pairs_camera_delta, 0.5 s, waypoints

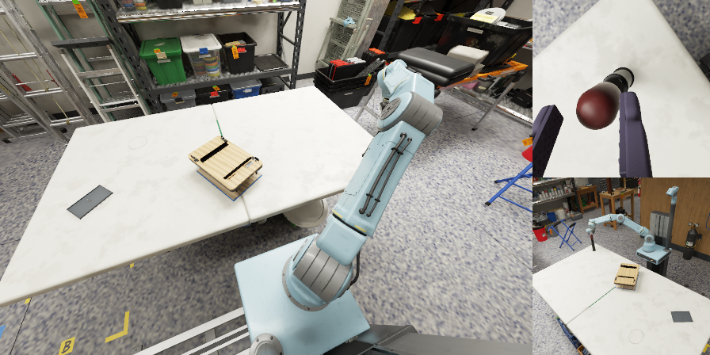R 545 -250 762, 47 58 66, -10 79 -61, 46. Base. Camera 687, 0 -62 -78

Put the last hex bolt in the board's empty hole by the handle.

position x=-26 y=-20 z=-25 rotation rx=-0.1 ry=-0.1 rz=-0.4 grip=-36 | base forward=+0 left=+1 turn_left=+0.0
